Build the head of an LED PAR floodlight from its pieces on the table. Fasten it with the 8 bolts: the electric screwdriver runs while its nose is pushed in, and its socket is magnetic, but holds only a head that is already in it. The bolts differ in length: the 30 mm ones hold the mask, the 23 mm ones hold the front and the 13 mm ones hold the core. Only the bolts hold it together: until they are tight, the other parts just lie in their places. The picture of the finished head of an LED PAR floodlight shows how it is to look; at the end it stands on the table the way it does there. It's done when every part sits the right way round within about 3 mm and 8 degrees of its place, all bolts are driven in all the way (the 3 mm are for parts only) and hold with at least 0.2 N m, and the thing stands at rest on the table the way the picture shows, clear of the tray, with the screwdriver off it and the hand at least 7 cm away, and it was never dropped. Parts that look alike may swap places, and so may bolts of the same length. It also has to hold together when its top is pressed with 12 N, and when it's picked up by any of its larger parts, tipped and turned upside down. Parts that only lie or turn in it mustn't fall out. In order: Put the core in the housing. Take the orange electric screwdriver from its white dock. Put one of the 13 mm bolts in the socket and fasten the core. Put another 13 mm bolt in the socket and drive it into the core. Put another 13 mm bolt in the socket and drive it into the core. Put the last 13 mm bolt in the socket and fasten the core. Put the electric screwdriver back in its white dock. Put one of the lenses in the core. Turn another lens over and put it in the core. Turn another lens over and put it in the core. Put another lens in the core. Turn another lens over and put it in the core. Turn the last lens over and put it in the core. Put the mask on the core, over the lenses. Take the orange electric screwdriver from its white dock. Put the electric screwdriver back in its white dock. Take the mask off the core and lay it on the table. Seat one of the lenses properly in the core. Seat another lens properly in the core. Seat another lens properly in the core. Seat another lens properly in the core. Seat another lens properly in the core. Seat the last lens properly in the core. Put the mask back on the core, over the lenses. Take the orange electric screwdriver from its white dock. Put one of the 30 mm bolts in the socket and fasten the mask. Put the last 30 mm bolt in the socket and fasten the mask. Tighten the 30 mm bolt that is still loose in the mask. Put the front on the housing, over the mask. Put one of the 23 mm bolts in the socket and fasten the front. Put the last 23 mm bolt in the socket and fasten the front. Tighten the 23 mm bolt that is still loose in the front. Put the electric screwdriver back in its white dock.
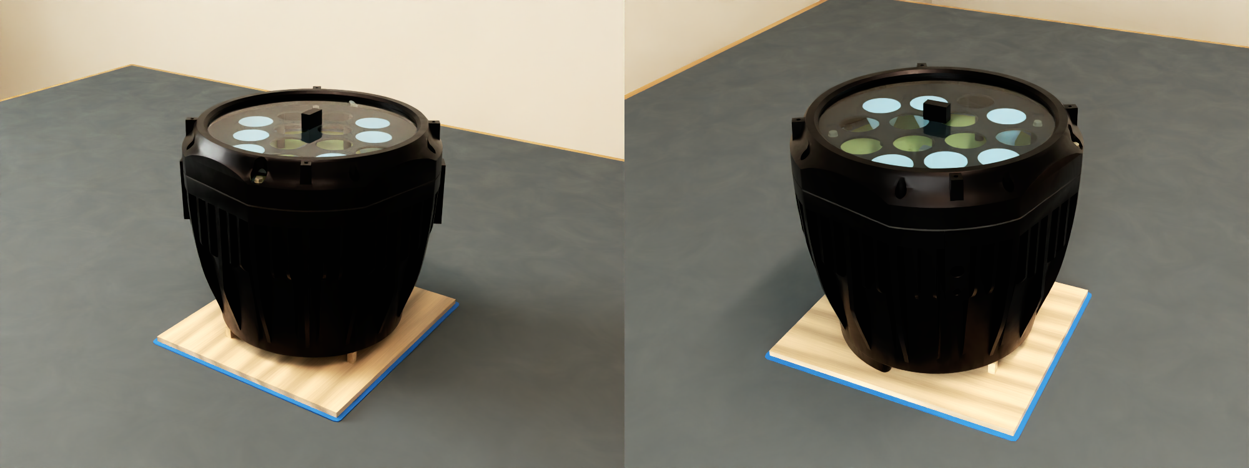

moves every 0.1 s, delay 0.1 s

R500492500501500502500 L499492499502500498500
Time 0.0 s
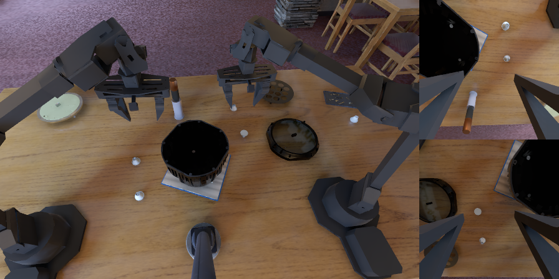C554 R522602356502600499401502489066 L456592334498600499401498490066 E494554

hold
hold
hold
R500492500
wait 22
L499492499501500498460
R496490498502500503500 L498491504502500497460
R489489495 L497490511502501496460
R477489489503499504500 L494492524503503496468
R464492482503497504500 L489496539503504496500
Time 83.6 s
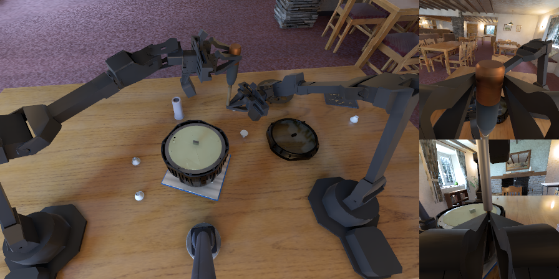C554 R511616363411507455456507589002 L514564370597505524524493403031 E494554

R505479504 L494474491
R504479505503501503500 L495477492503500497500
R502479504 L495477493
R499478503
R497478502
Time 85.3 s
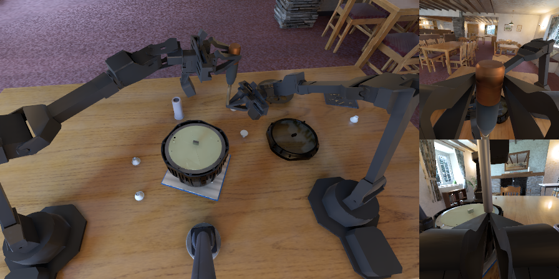C554 R511615363410507456457505590002 L514564370597505525525494403031 E494554

R502483497
hold
hold
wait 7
R501483498503500503509
R501481499
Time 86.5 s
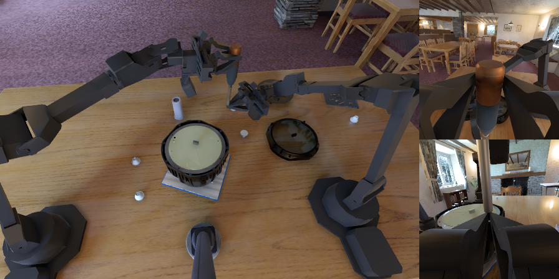C554 R511615363411507456456506590002 L515564370597505524525494403031 E494554

R501478500
R500476501
R500475502
R500474503
R500473503
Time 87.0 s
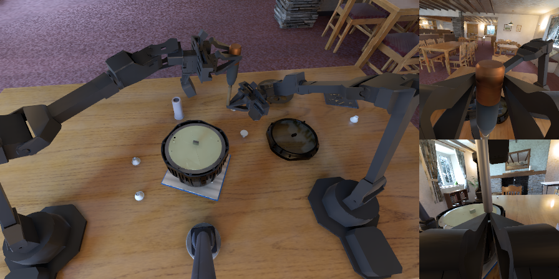C554 R511615363411508456456507590003 L515564370597505524525494403031 E494554

R500472503
R501471503
hold
hold
R500473503504501505509
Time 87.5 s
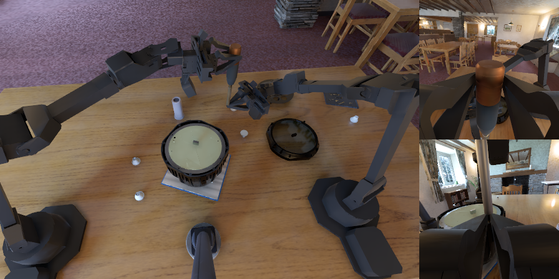C554 R512614363411508455456508589003 L515564370597505524525494403031 E494554

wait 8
L496480493502501497500
R500471503505501506500 L498487494501501498500
R500467503505501507500 L500495496501501500500
R501463502505501508500 L502505499500501502500
R501460502505501509500 L504514501499501503500
R501457503505501510500 L505523503498501504500
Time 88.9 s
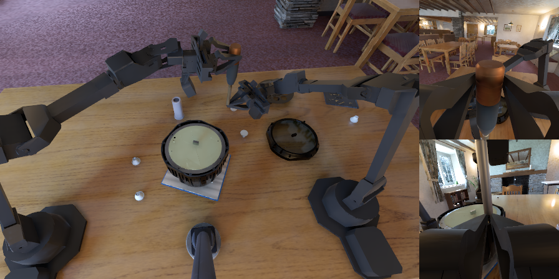C554 R511614363411508455456508589003 L515564370597505524525494403031 E494554

R501454503506501510500 L506530505497501505500
R501453503 L506531505
L506531505
R500452504 L506531504498501506500
R500491500502500502500 L496482497502500497500
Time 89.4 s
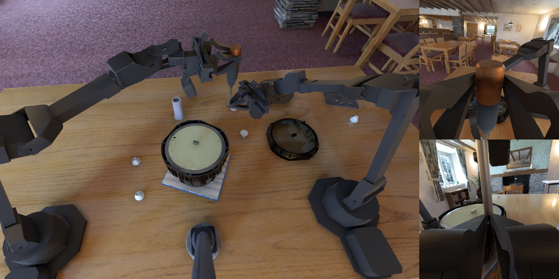C554 R512614363411509455455508589003 L515565370597505524524493403031 E494554

hold
L496482496
R499488501
hold
hold
hold
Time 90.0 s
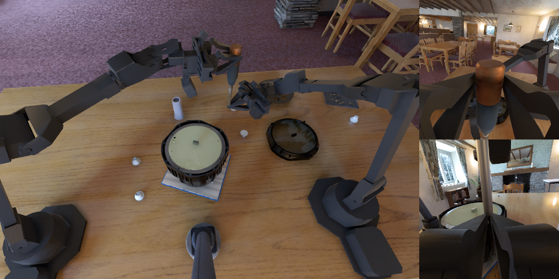C554 R512615362412510454455508589003 L515565370597505524524492403031 E494554

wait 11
R499488501501501503514
R499488501501501503506
L496482497
L496478497
R499490501 L497476497503500497500
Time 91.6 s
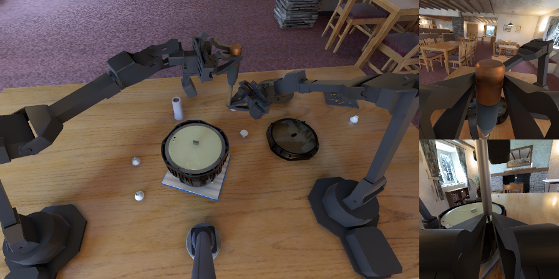C554 R512615363412510454455508589007 L515565370597505524524493403031 E494554

R500494501 L497475497
R501497501
R503500501 L496475497
R506501503
R510500505
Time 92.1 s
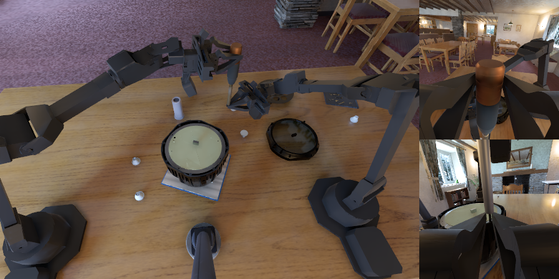C554 R512615362411509455455507589007 L515564370597506524524494403031 E494554

R515495509501500502500
R519488511502500502500
R522484513503500502500
R522483514
R520483513 L492475495502501496500
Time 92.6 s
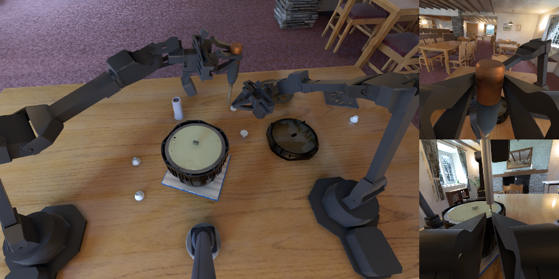C554 R518616365412509454455507589007 L515564370597506524524494403031 E494554

R516483511 L485473490503502496500
R511484507 L477474484503505496500
R507484505 L468474478504508496500
L461472473505510494500
L456475469505512493500
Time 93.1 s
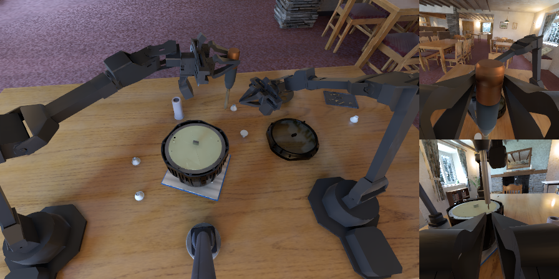C554 R523615368411508454455508589007 L511566366598507517517494402031 E494554

L459480469505511492500
L465485474504509492500
L474487482
L482486488503503494500
L487483493
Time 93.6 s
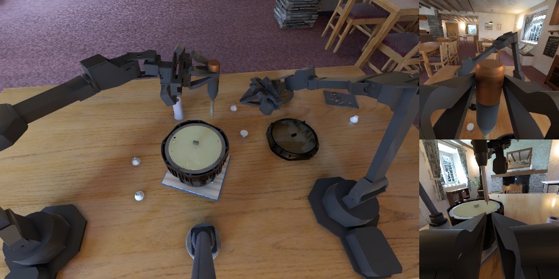C554 R523615368412508454455508589007 L501570359600503504504497400031 E494554

L489479495
R501486502 L490477496
hold
hold
hold
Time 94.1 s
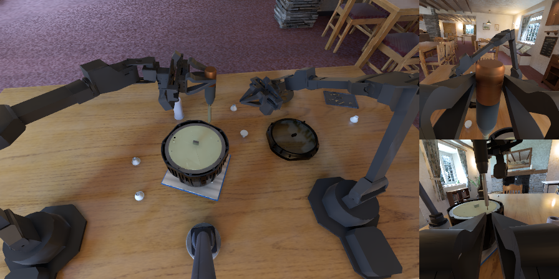C554 R523615368412508454455508589007 L500573358600503503503497400031 E494554

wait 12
L494476493
L496479491
L496483490503499495500
L496484490
L497484489
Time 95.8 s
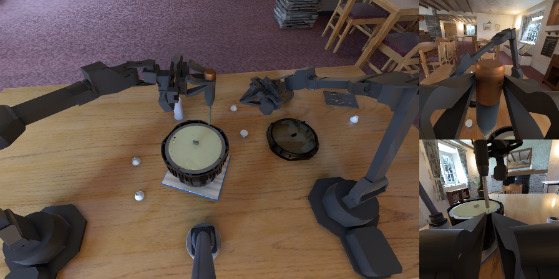C554 R523614368412509454455507589007 L499575359600503504504497400031 E494554

L497484490
L495487494
L494491498
L495487501
L496481503
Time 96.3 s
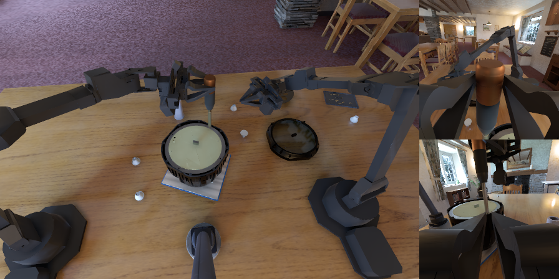C554 R523614368412509454455507589007 L499578358600502504504498400031 E494554

L495478502
L493475498
L494474494
L497474491
L500475493
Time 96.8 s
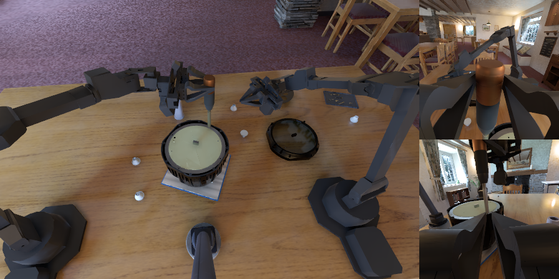C554 R523614368412509454455507589007 L499578358600502504504497400031 E494554

L503478495
L501478498
L499478500
L496477499
L492477496
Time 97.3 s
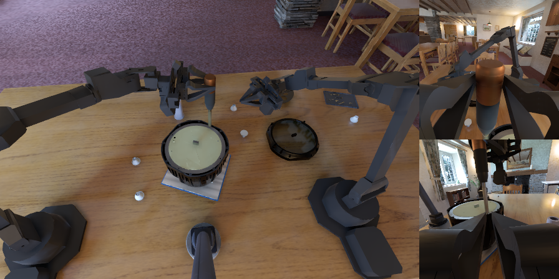C554 R523614368412509454455507589007 L499578358600502504504497400031 E494554

L492476496
hold
hold
hold
hold
hold
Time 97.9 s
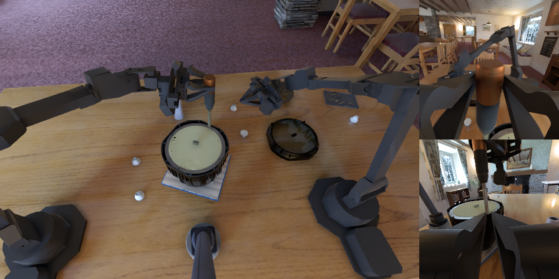C554 R523614368412509454455507589007 L499578358600502504504497400031 E494554

hold
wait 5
L493475495
hold
hold
hold
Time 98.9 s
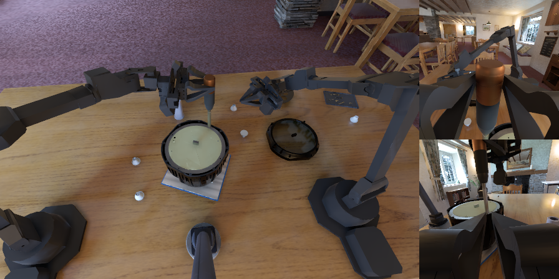C554 R523614368411509454455507589007 L499578358600502504504497400031 E494554

hold
hold
hold
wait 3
R501487502504501502505
R504489505505501501500 L495476495
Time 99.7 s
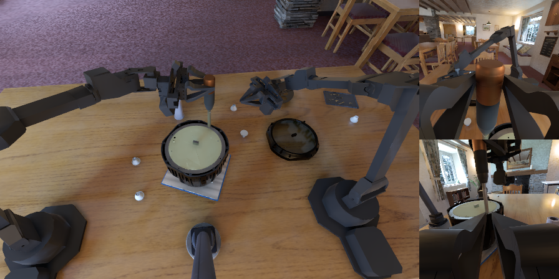C554 R523614368411509454455507589007 L499578358600502504504497400031 E494554

R509492509508502499500 L497478493
R519498517511503496500 L498479493
R529504524513504492500 L499481493
R542509530515505487500 L500487493502500497500
R553514534517506484500 L500495495502501499500
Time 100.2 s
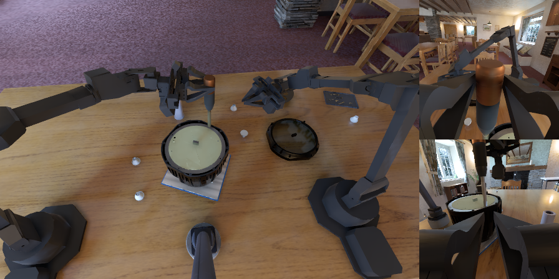C554 R528618372412518457457505590012 L499578358600502505505497400031 E494554

R560516534518506482500 L501502496501501501500
R564518533517506481500 L501510498500501502500
R565518531516506480500 L502519500499500504500
R565517530515505480500 L502527502499500505500
R567514528515505480500 L502527503498500505500
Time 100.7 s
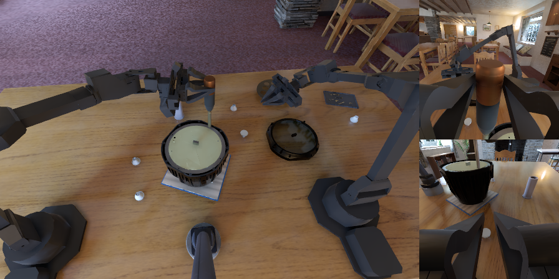C554 R552630383418547468464501593012 L499579358600502505505497400031 E494554

R570511527514505480500
R572512527512505480500
R572515528509505480500
R570514532508505480500
R567513536507505481500
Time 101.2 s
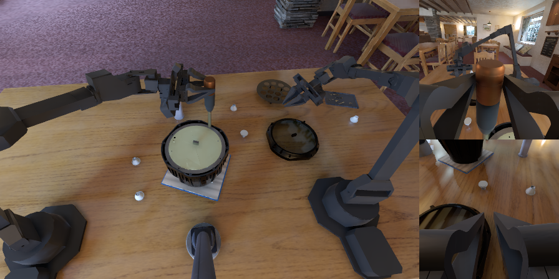C554 R579639392432571480470499595012 L499580358600502505505497400031 E494554

R563509538507506482500
R560505538506506483500 L502524503
R560503538506506483500
R563502537506506483500
R567502535506507482500
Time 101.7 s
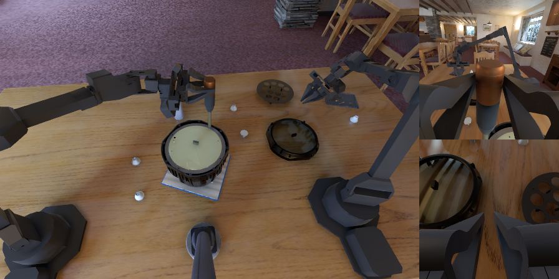C554 R602645405450586488476500597012 L499580358600502505505497400031 E494554

R571501534506508482500
R575499532506508481500 L502523502
R578496531506509481500
R580494528505509481500 L502523502
R580493524505510481500
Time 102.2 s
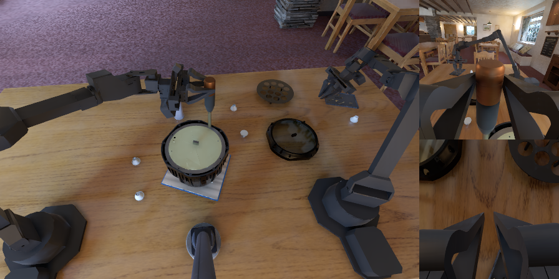C554 R629648417472596496486500599012 L499580358600502505505497400031 E494554

R579492519505510481500
R579490516505510481500
R574492514505510482500 L502522502
R568496512505509483500
R554505508503508487500
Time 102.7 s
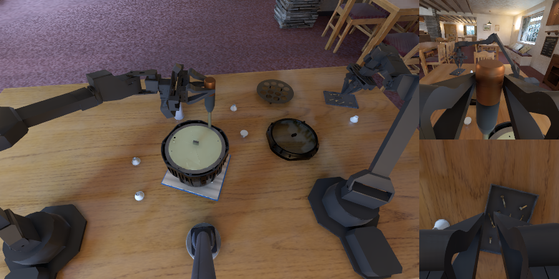C554 R658649422495600501498499600012 L499580358600502505505497400031 E494554

R540514504502505491500
R526517502
R516516502502500496500
R510511501
R506508500 L502521502500500504500
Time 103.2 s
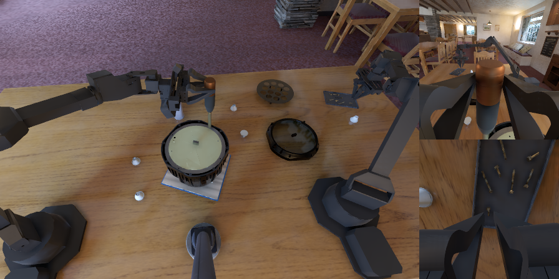C554 R670656423504600502503498600012 L499580358600502505505497400031 E494554

hold
hold
R504496500 L501520501
hold
hold
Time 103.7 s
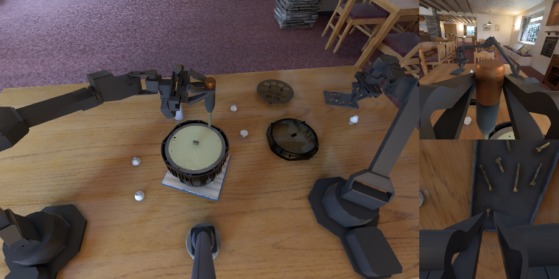C554 R671659423505600502502498600012 L499581358600502505505497400031 E494554

L501519501
hold
hold
hold
hold
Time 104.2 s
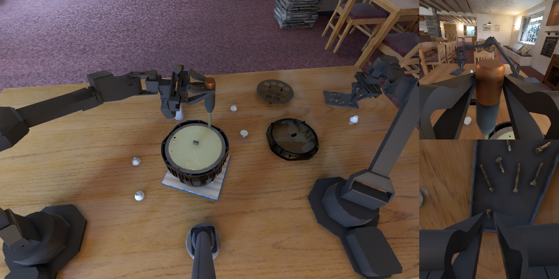C554 R671659423505600502502498600012 L499581358600502505505497400031 E494554

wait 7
L501518501
L500511500501500503500
L499501499501500501500
L498491498502500499500
L497481496503500497500
L497472495504500496500
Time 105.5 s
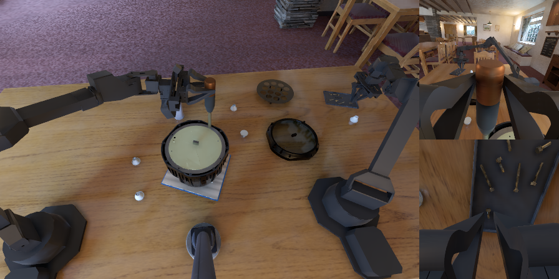C554 R671659423505600502502498600012 L499580358600502505505497400031 E494554

L496465494505500495500
L496459494
L495454493505501495500
L494447494
L493442493
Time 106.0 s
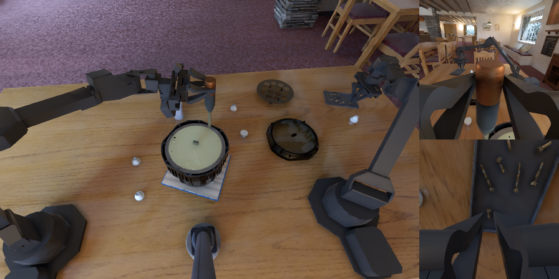C554 R671659423505600502502498600012 L500578358600503504504497400031 E494554

L493446493
L493452493505500494500
L493458494
hold
hold
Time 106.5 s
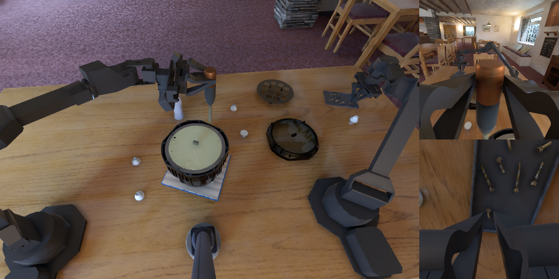C554 R671660423505600502502498600012 L500572357600502504504498400031 E494554

hold
hold
hold
hold
hold
hold
hold
hold
hold
R504493501
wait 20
L494467494
hold
hold
hold
hold
hold
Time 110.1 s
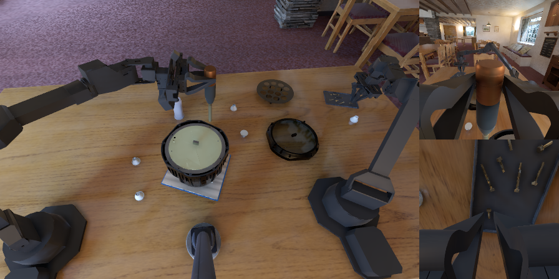C554 R671660423505600502502498600012 L499571357600501504504498400031 E494554

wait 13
L494469494503500495500
R506493503 L498473496502500496500
R508494504 L503477498501500497500
R509496504 L510474504501498498500
R508497503 L518472510500495499500
R507500502 L527468518500491500500
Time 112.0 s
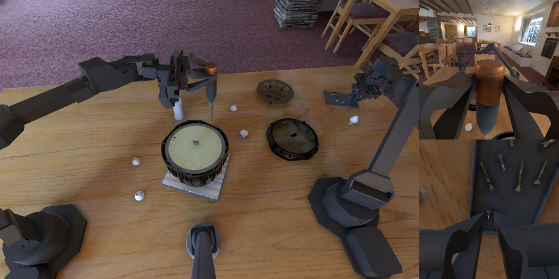C554 R672661423505600501502499600012 L501570359600502505505496400031 E494554

R505501502 L532463522500488499500
R504502501 L530462521501487497500
R503499500 L524464517502488495500
R503495500 L515468509503491495500
R503494500501500499488 L509472503503494495500
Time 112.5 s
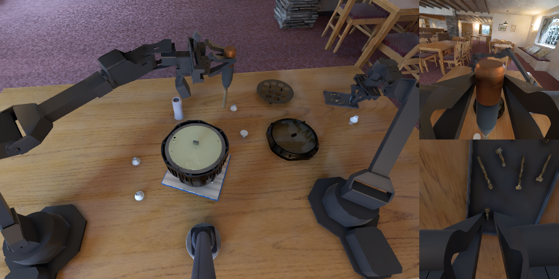C554 R672663423505600502502498600012 L513564369598504521522493403031 E494554

R503493500 L505481499502497496500
L503490497502498497500
L502492496501499498500
L500490495
hold
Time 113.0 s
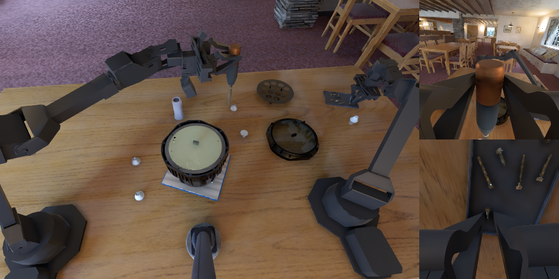C554 R672663423505600502502498600009 L514565370597504525525493403031 E494554

hold
hold
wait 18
R504485503503500499500
R505472506505500498500
R500462508506500498500
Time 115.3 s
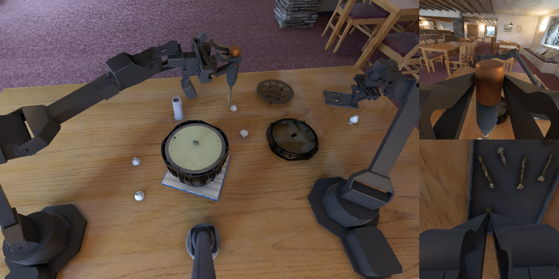C554 R672662423505600502502498600002 L515565370597504525525493403031 E494554

R492456510506499500500
R480453512506498502500
R464456513505496506500
R451461513505495508500
R443464514505494510500
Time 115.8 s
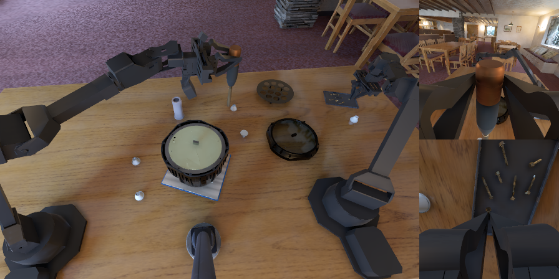C554 R666657423499600501501499600002 L515565370597505525525493403031 E494554

R437466511505494512500
R431469508504494514500
R426469506503493515500
R422467504503493515500
R420466501502493516500
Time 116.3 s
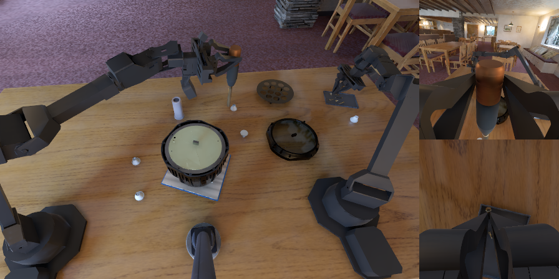C554 R641651426481598501494498600002 L515565370597505525525493403031 E494554

R421464498502493516500
R423464495502492517500
R425463491501492517500
R426463488501492517500
R426462484500491517500
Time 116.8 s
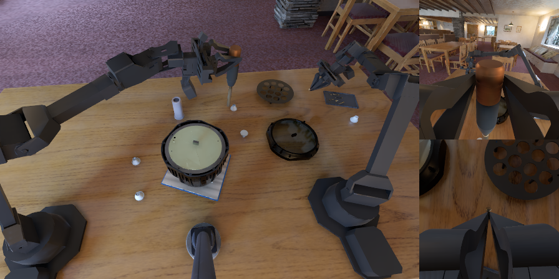C554 R612645424459591495484498599002 L515565370597505525525493403031 E494554

R427461481500491517500
R428460478500491518500
R432460476500491517500
R436462476500491517500
R437464473500490517500
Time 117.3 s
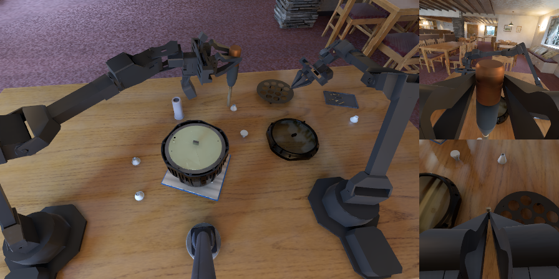C554 R585637416441579485474498596002 L515565370597505525525493403031 E494554

R435467470499490518500
R433472466498490519500
R432477464497490520500
R432482461496491521500
R434483459496492521500
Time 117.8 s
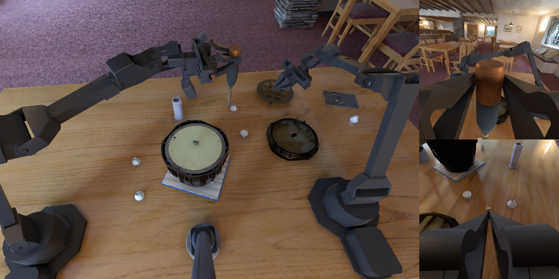C554 R558631403425559470461498592002 L515566370597505525525493403031 E494554

R436483457495493521500
R437483454494494521500
R439484452493496521500
R440484450492497521500
R443483449491498520500
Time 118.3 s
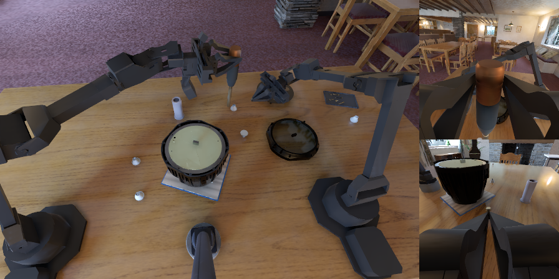C554 R536631387416536459455498589002 L515566370597505525525493403031 E494554

R445482447490499519500
R450482451491501516500
R457481457492502513500
R466479466494502510500
R473476475496502507500
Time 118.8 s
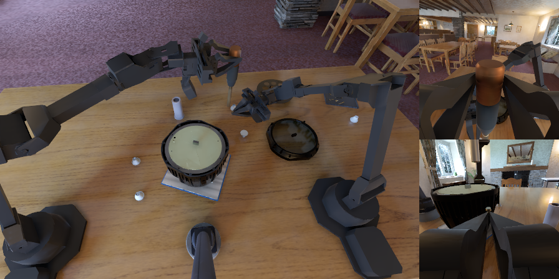C554 R515630366412511455455504589002 L515566370597505525525493403031 E494554

R481474484498502505500
R489473491
R495475495
R498477498502501503500
R499480498
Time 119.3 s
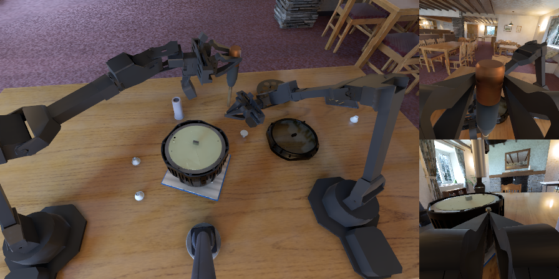C554 R511625362411507456456506590002 L515566370597505525525493403031 E494554

hold
hold
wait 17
R500483499
R503478499
R504472499
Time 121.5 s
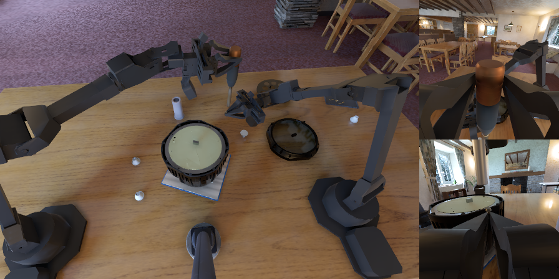C554 R511624362410507456456506590002 L515566370597505525525493403031 E494554

R506469498
R506470500
R505472502
R503475502
R502477502
